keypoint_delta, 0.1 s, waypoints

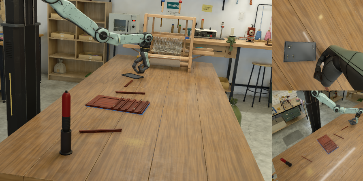R 24 506 2254, -66 73 -18, 72 68 14, 0, tips 23 49 128, 25 64 130, 8 54 76, -14 52 68. Base. Camera 566, 2 28 96, 100 -7 0

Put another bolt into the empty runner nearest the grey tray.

R500502494501496484503502497t501504498i501495497m500500500r500500500 B501500500
